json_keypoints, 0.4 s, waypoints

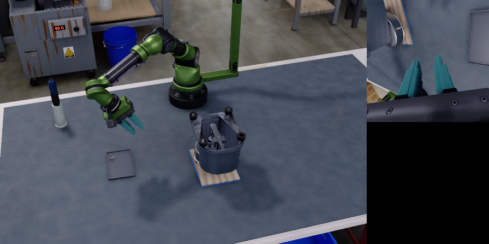R 363 -282 179, 0 54 -84, -2 -84 -54, 24. Camera 1641 -423 1209, -76 19 -62, 25 97 -2
{"arm": {"points": [363.1, -347.3, 279.8, 363.1, -263.4, 191.2, 362.2, -300.4, 167.1]}}

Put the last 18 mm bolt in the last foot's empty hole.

{"arm": {"points": [346.0, -392.3, 227.3, 331.6, -327.0, 125.3, 316.4, -366.3, 111.9]}}
